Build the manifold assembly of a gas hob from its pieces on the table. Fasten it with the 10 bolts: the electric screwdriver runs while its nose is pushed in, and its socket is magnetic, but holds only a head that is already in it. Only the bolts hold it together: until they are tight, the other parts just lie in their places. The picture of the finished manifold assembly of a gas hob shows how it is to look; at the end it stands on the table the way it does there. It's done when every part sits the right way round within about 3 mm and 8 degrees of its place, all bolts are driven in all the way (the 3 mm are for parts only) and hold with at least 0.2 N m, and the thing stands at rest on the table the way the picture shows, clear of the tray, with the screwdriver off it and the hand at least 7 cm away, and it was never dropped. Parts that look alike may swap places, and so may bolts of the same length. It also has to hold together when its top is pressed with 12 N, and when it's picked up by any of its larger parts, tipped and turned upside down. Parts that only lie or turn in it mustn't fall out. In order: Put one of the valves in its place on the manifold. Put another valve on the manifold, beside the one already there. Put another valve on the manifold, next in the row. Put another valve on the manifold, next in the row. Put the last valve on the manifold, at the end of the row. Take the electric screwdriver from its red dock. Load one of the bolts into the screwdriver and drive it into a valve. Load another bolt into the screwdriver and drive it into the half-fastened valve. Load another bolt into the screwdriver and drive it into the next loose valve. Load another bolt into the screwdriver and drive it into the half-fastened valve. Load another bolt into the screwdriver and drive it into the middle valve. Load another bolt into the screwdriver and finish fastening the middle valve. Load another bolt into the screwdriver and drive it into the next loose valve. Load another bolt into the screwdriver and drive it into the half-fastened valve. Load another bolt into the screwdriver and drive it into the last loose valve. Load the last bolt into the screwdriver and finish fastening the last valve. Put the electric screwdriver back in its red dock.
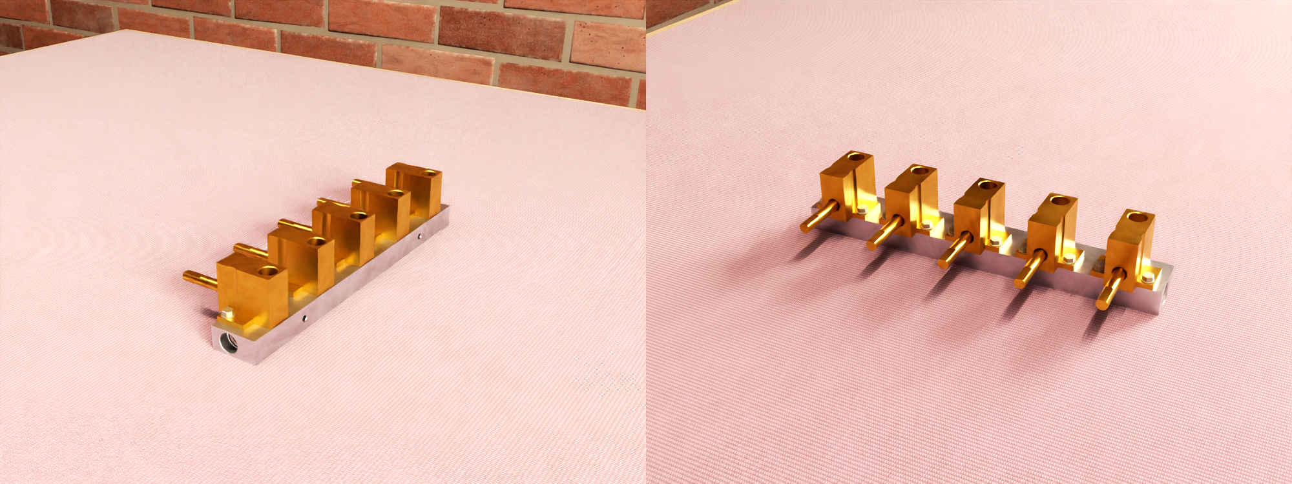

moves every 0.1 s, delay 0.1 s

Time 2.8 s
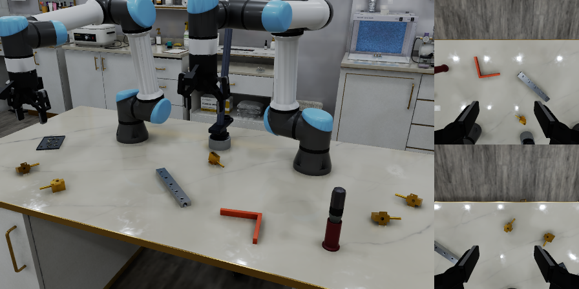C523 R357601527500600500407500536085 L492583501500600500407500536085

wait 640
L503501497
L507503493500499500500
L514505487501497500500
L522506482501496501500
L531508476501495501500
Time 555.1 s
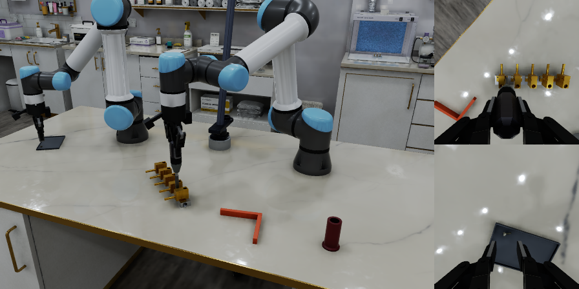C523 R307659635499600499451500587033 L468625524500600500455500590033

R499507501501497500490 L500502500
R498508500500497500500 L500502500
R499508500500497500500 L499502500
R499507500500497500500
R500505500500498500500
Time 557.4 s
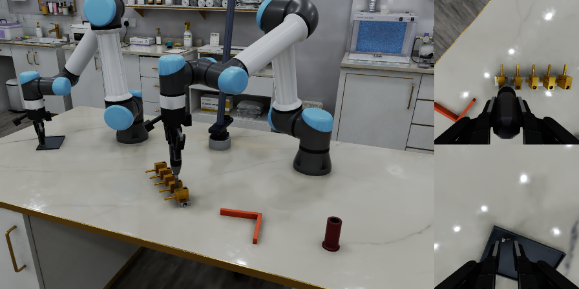C523 R307664635500600500446500584021 L468627524500600500455500590033

R500505500 L500504500
R501505500 L500503501
R501504500 L500504501
R500503500
R500503500
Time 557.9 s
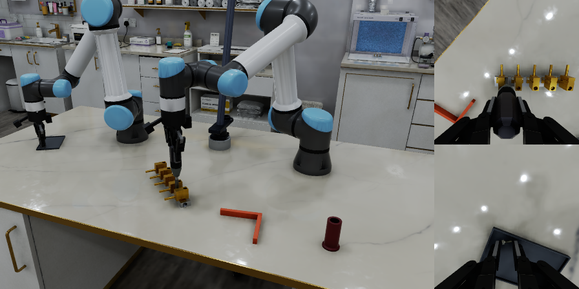C523 R307666635500600500446500584021 L468629524500600500455500590033

R500503500 L500503500
hold
L500504500
R501502500500500500490
R501502500500500500490
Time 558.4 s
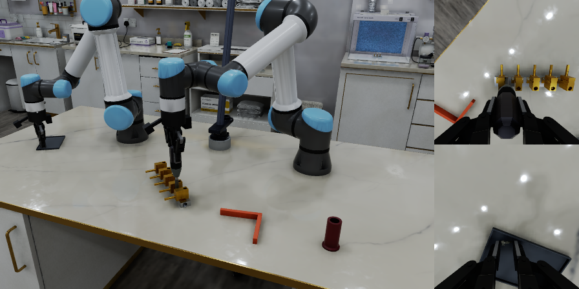C523 R307667635500600500446500584021 L468629524500600500455500590033

R501502500500500500480
hold
hold
hold
hold
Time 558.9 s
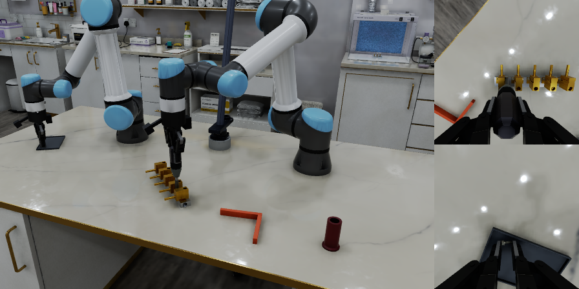C523 R307666635499600500446500584016 L468629524500600500455500590033

hold
hold
hold
L499503501
hold
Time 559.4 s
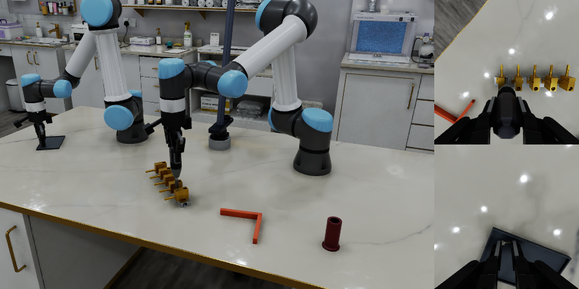C523 R307666635499600500446500584016 L468629524500600500455500590033

L500503500
hold
R501502500 L500504500
R503501500 L500504500
R504501501
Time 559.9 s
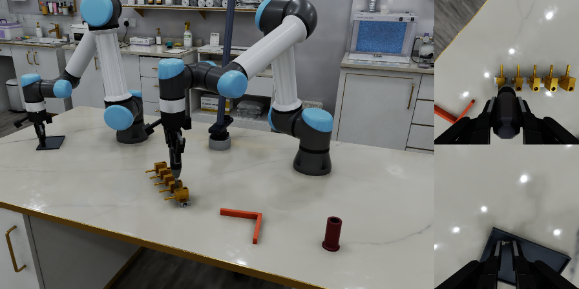C523 R307666635499600500446500584016 L468630524500600500455500590033

R505501502
R505500502 L500504500
R505500501
R504500501500500500515
R502500500500500500505
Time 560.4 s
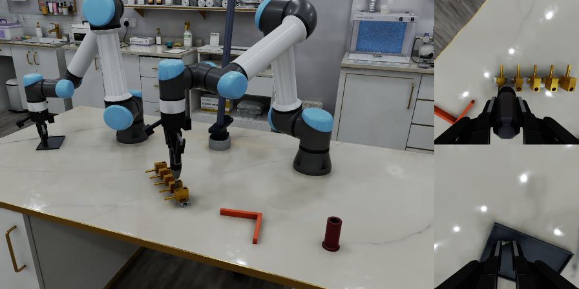C523 R309666636500600500446500584016 L468630524500600501455500590033

R501500500 L499503501
hold
hold
R500499500 L500503500
R500497500
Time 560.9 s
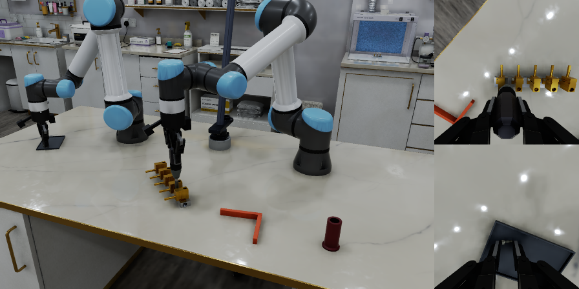C523 R310666636500600500446500584021 L467630524501600500455500589033

R499494500
R499490500
R499489500500503500500
R499490500501506500500
R499492500501509500500
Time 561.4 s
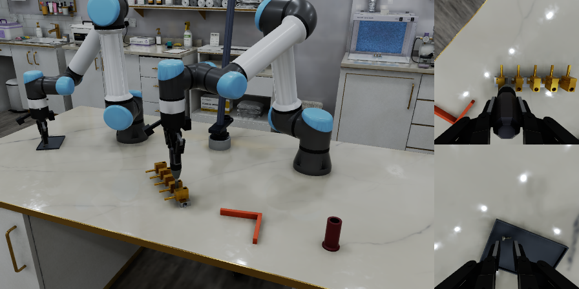C523 R310662636499600500448500586021 L467630524501600500455500589033

R499495500501513500500
R499498500501516501500
R500499500501517501500
R500499500500518501500
R500499500500518501500
